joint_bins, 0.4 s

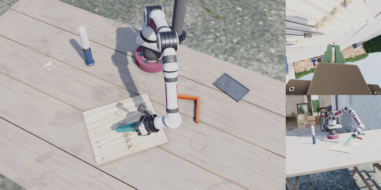R joints -35 61 82 -83 87 -39, 449 74 72, 27 -80 -54, 94 9 34, 6. Camera 862 392 1091, -49 -25 -83, -46 89 0

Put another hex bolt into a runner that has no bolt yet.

160 164 78 101 165 40 0
